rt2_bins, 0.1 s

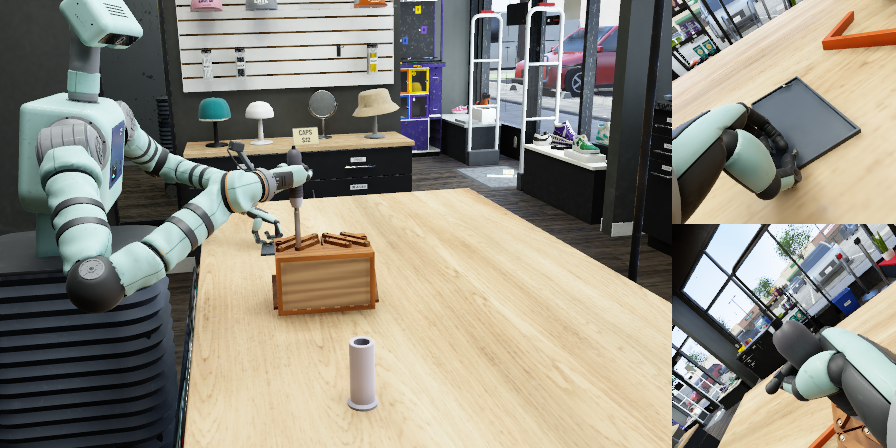R 496 -183 300, 27 96 4, 96 -26 -3, 0, tips 11 47 97, 18 24 96, 5 35 64. L 446 228 4, -4 -34 -94, -99 11 0, 0, tips 14 -30 91, 15 -49 92, 6 -37 63. Base. Camera 354 -1507 543, 16 95 -27, 99 -17 -3

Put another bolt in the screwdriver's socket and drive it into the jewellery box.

0 128 128 128 128 128 128 255 128 128 128 128 128 128 128 128 128 128 128 128 128 128 128 255 128 128 128 128 128 128 128 128 128 128 128 128
